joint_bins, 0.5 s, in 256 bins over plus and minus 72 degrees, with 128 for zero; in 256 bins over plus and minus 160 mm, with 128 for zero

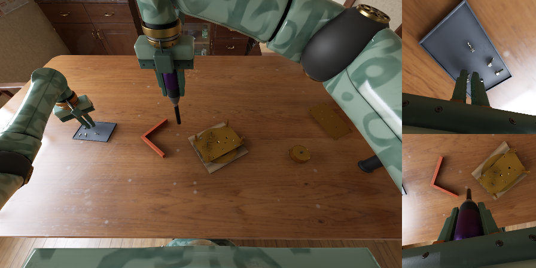R joints 106 -3 -80 73 -132 126 -147, 487 70 270, -1 0 -100, -2 -100 0, 33. L joints 55 36 -20 57 80 -119 -111, 571 462 24, 0 0 -100, -56 83 0, 9. Torso joints 269. Base. Head 0 55. Camera 167 0 533, 57 0 -82, 0 -100 0

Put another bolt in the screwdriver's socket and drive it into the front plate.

128 128 128 128 128 128 128 0 128 127 127 125 126 132 124 0 128 128 128 128 128 128
